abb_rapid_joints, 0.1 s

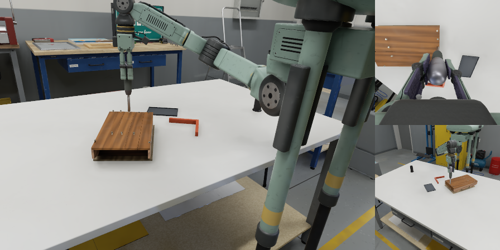R joints 11 95 -65 69 86 -116 -2, 781 222 226, -1 0 -100, 87 -49 -1, 33. Torso joints 614. Base. Camera -174 598 460, 75 -53 -40, -56 -83 5
MoveAbsJ [11.1,95.1,-64.7,69.4,86.2,-115.7,-2.3], vmax, fine, tool0;
g_MoveTo 33.2;
Set_torso [613.6];
Set_base [0.0,0.0,0.0];

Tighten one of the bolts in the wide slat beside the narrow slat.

MoveAbsJ [11.2,95.1,-64.6,69.4,86.3,-115.6,-2.3], vmax, fine, tool0;
g_MoveTo 14.9;
Set_base [0.0,0.2,0.0];
